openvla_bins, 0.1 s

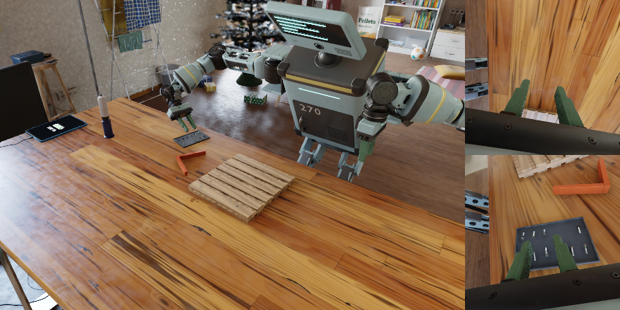R -200 -129 1668, 54 82 -22, -75 34 -57, 34. L 399 -3 1056, -1 85 53, -63 41 -66, 41. Base. Camera 818, 1 -85 -53

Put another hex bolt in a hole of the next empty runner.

128 128 128 128 128 128 80 128 128 128 128 128 128 96 128 128 128
